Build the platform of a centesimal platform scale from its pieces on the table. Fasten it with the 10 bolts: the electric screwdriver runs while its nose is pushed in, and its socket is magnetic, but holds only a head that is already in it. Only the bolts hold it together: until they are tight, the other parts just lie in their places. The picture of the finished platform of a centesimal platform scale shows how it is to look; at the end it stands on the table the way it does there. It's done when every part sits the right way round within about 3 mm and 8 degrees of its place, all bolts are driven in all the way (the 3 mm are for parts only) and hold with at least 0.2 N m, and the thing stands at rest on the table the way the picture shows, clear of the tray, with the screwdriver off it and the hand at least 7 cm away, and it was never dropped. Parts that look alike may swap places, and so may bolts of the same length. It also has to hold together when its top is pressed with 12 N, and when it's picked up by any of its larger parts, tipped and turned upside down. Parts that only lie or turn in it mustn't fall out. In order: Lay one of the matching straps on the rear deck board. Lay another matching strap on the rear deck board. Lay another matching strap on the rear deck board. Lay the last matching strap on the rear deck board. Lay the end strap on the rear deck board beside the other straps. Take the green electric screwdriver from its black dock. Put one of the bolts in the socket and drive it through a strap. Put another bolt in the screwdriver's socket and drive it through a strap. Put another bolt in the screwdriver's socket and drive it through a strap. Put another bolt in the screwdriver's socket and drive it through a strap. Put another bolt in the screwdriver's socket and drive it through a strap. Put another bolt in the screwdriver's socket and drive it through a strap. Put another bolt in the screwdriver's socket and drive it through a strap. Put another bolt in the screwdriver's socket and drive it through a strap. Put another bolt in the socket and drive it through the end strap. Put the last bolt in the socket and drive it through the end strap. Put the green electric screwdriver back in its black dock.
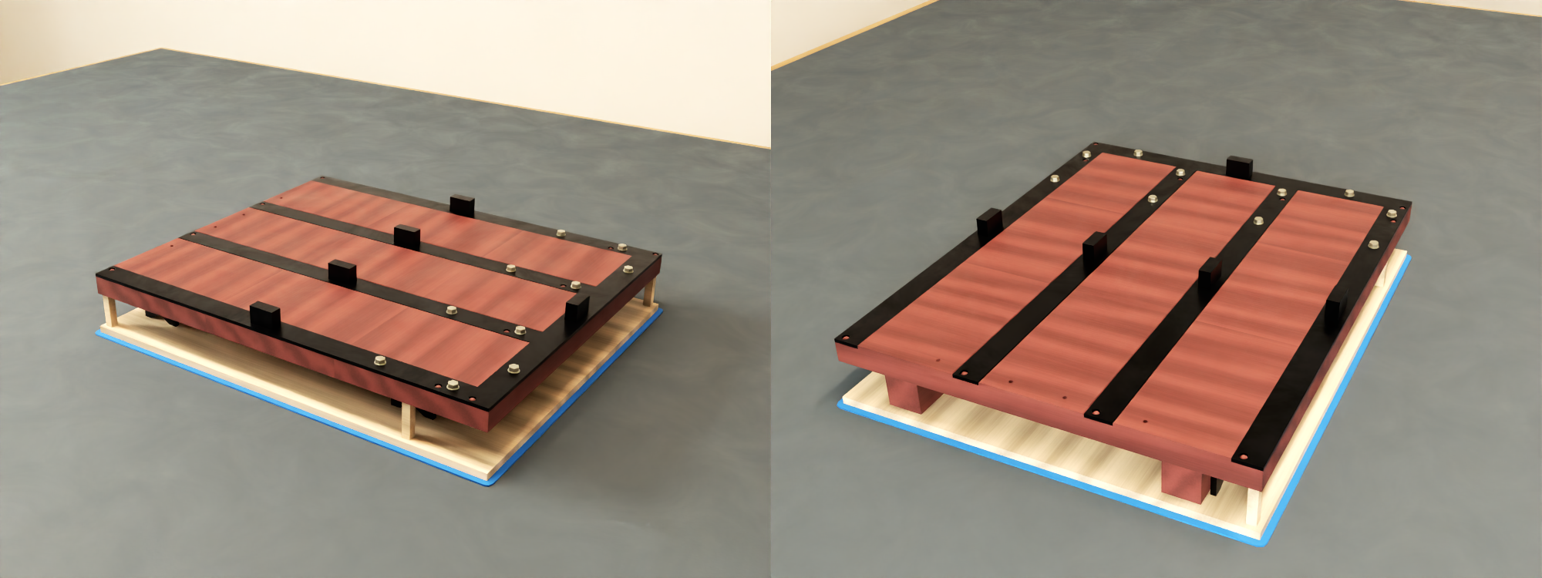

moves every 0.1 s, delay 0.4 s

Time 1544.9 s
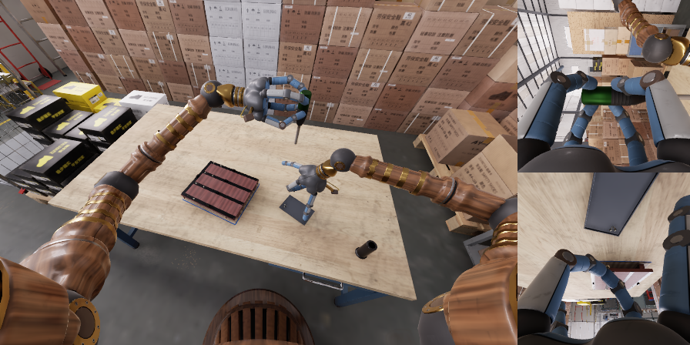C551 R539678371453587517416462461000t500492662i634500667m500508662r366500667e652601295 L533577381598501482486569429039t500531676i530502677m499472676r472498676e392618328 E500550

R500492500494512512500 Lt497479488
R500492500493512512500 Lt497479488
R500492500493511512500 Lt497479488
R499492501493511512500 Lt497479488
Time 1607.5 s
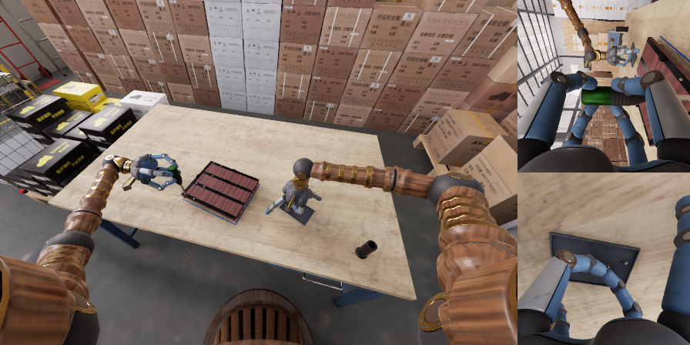C551 R543705365501600500473500596000t500492662i634500666m500508662r362500665e632606319 L408656376599501483487568428039t500530676i530502677m499472677r472498676e367637289 E500550

Lt497479489
Lt497479489
Lt497479488
Lt497479488
Lt497479489
Lt497479489
Lt497479489
Lt497479488
Lt497479488
Lt497479488
Lt497479489
Lt497479489
Lt497479489
Lt497479488
Lt497479488
Lt497479488
Lt497479489
Lt497479489
Lt497479488
Lt497479488
Lt497479488
Lt497479489
Lt497479489
Lt497479489
Lt497479488
Lt497479488
Lt497479489
Lt497479489
Lt497479489
Lt497479488
Lt497479488
Lt497479489
Lt497479489
Lt497479489
Lt497479489
Lt497479489
Lt497479488
Lt497479488
Lt497479489
Lt497479489
Lt497479489
Lt497479489
L501499499t497479489
L501497499t497479488
L501496499t497479488
L501494499t497479488
L501494499t497479488
Lt497479488
Lt497479488
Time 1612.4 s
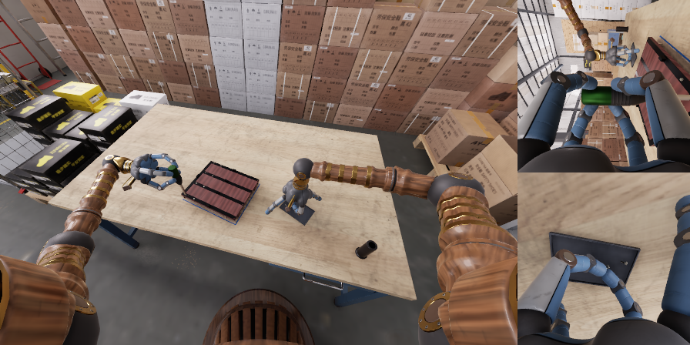C551 R543705365501600500473500596000t500492662i634500666m500508662r362500665e632606319 L409655376599501483487568428039t500530676i530502677m499472676r472498676e367637288 E500550

Lt497479488
Lt497479488
L501498498t497479488
Lt497479488
